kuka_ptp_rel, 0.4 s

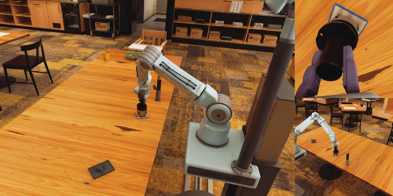R joints 4 58 -43 104 -116 -37 51, 497 -314 118, 2 -20 -98, -88 46 -11, 29. Torso joints 584. Base. Camera 219 942 881, 17 -85 -49, -97 -22 4

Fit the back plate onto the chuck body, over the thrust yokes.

PTP_REL {A1 0.06, A2 0.35, A3 0.46, A4 0.20, A5 0.43, A6 0.69, A7 -0.56}
GRIP(0.0)
